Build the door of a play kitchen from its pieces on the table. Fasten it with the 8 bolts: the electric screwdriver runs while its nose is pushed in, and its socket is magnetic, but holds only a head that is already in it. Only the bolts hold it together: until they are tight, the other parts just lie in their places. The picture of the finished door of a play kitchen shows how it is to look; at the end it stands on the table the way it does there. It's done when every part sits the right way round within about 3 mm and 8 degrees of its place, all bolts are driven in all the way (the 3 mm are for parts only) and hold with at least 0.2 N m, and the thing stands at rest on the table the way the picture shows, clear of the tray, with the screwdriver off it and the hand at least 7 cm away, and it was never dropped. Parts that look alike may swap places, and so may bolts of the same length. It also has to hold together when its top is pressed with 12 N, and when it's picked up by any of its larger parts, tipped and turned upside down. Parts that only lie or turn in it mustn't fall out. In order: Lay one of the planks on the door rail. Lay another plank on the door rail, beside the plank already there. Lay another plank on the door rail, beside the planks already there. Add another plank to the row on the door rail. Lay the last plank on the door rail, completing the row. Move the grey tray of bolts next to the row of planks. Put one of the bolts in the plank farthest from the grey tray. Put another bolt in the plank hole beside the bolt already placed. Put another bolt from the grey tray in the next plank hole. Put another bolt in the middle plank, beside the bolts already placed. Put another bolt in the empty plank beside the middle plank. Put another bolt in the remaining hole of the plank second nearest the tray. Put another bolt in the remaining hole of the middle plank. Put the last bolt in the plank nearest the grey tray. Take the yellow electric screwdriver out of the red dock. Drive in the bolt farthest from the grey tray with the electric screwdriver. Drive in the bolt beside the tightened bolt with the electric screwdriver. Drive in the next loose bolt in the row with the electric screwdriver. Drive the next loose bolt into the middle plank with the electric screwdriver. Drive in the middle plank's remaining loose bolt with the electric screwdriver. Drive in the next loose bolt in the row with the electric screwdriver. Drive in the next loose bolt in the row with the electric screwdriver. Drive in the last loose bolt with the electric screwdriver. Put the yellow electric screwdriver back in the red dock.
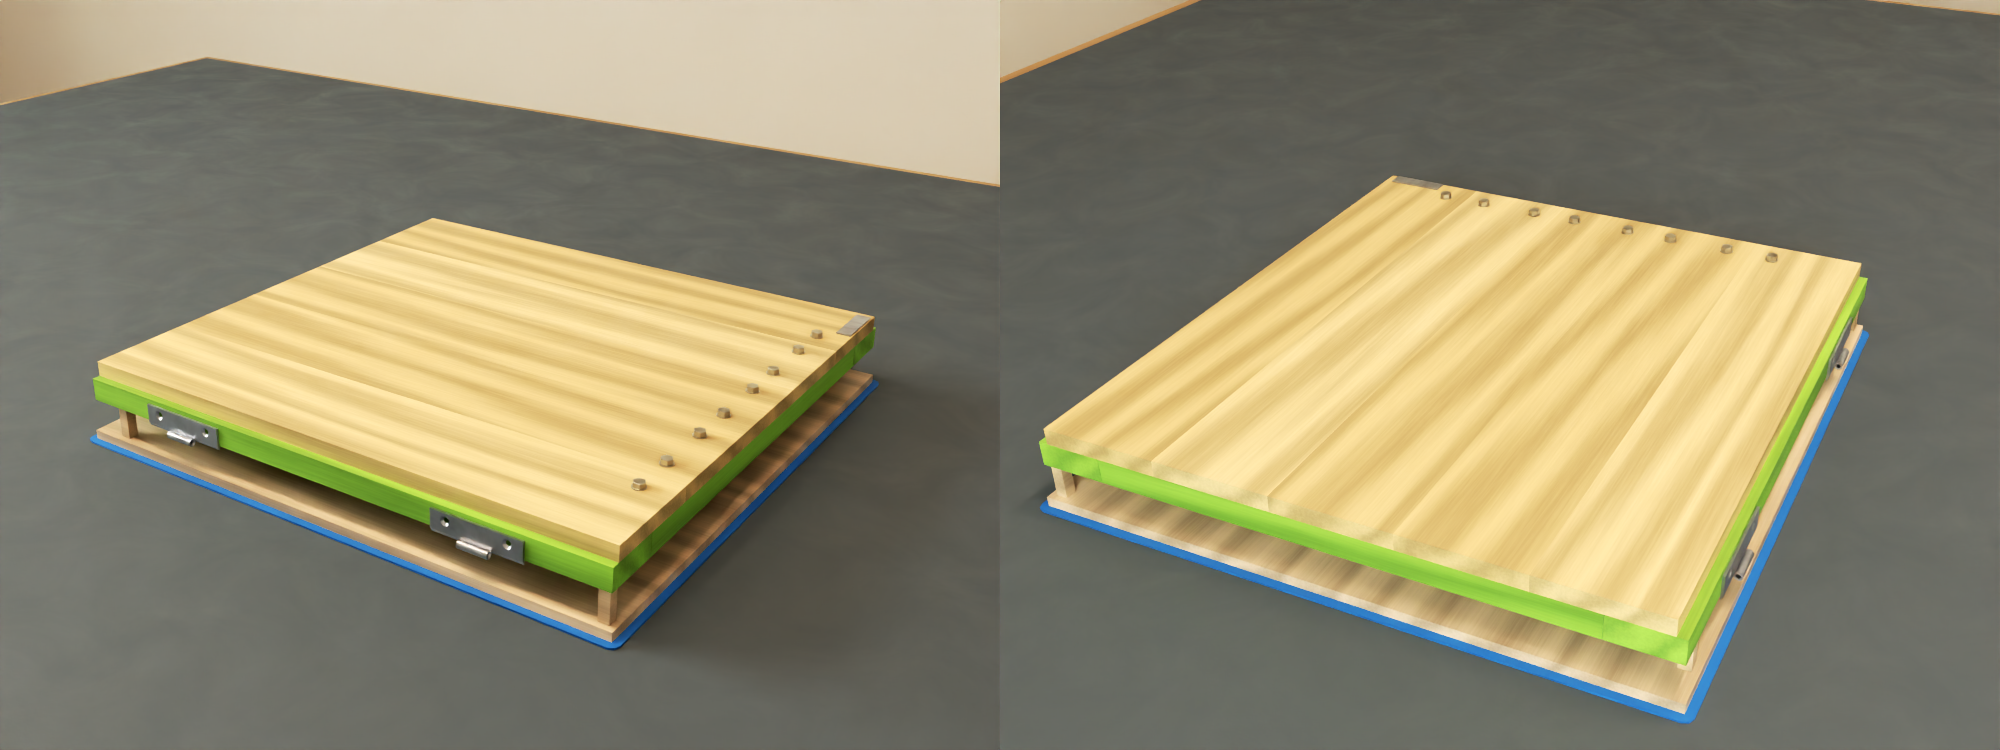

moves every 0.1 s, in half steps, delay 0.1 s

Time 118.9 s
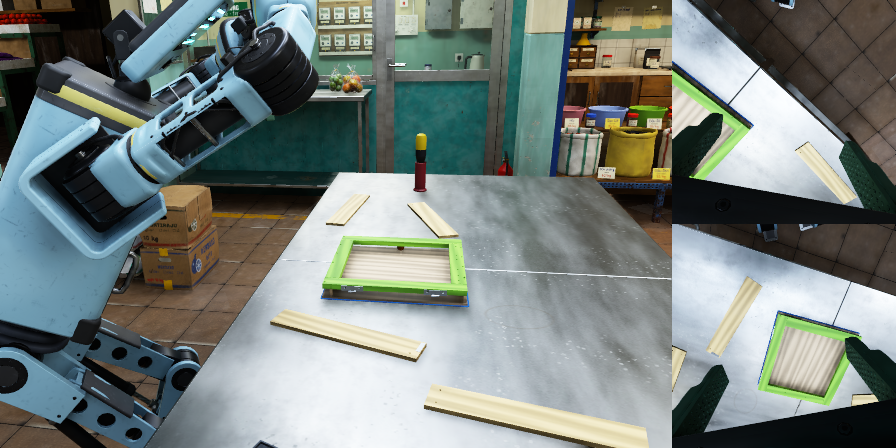C519 R479530526501600500467500594110e483512457 L457548597501600499467501594110e414529649

B548472500
B547473500
B541477500
B531482500
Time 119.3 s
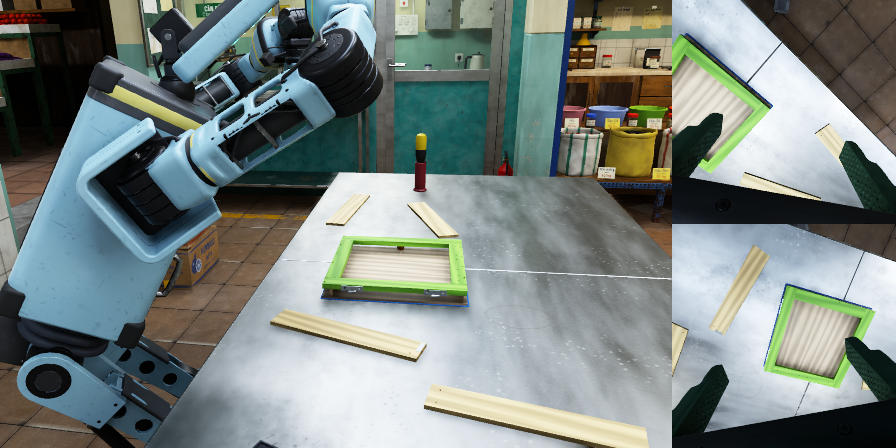C519 R503531521500600500467500594110e505512453 L481549592500600499467501594110e436529645

B518489500
hold
hold
hold
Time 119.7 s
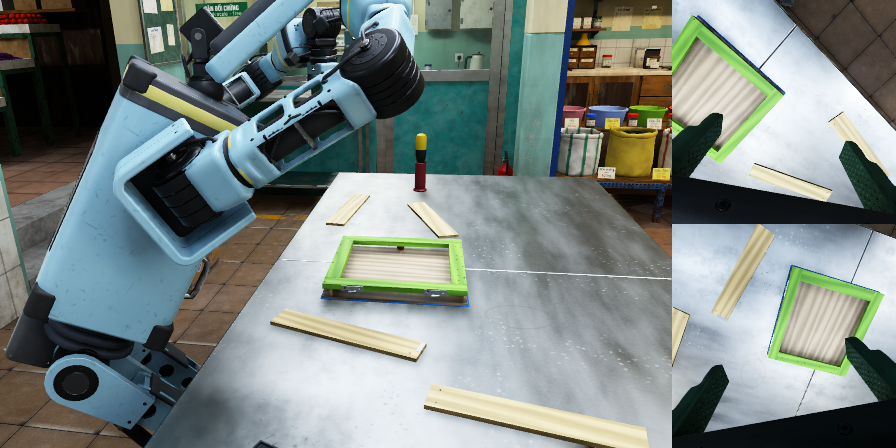C519 R514531519499600500467499594110e516512451 L492549590500600499467500594110e447529643

hold
hold
hold
hold
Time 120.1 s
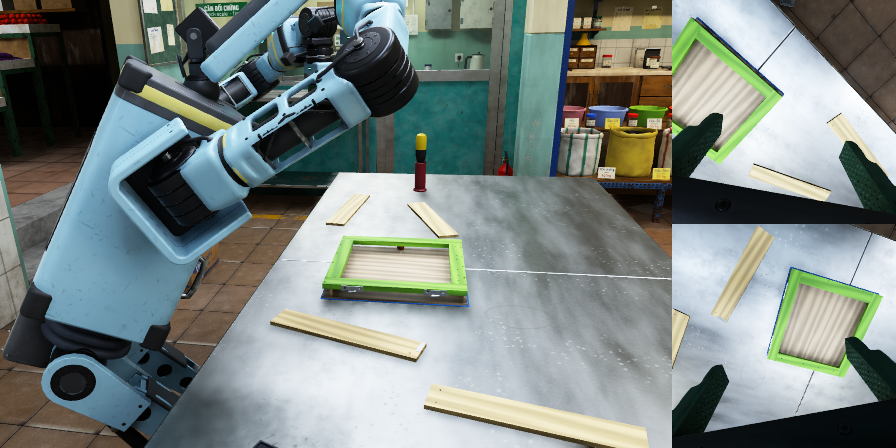C519 R513531519500600500467500594110e515512451 L491549591500600499467501594110e446529643

hold
hold
hold
hold
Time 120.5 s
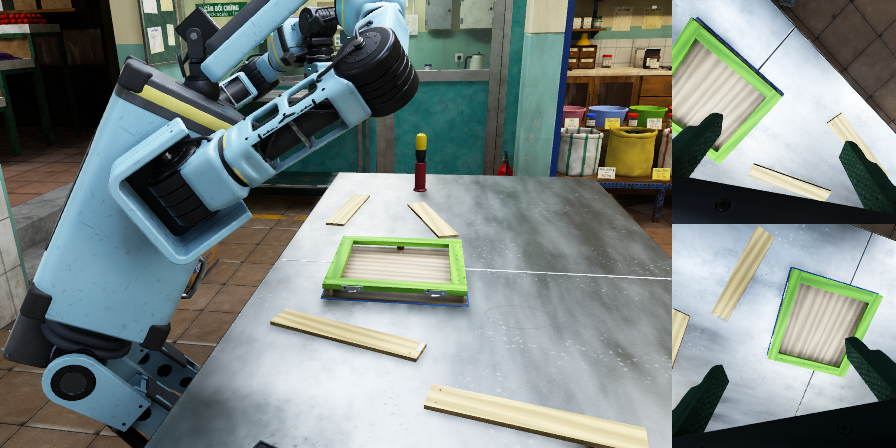C519 R513531519500600500467500594110e515512451 L491549591500600499467501594110e446529643

hold
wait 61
R500502497500500500497
R503506488500502500500e498500484
R506514475500504500497
